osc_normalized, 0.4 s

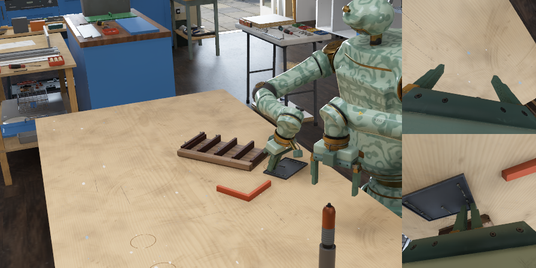R 470 -61 788, 15 -34 -93, 91 41 0, 10. L 471 329 902, 0 0 -100, -50 86 0, 110. Base. Camera 1199 1435 1598, -28 -88 -38, -94 32 -6

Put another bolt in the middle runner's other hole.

[-0.013, -0.006, -0.044, 0.000, 0.000, 0.000, 0.82, 0.000, 0.000, 0.000, 0.000, 0.000, 0.000, -1.00, 0.000, 0.000, 0.000]
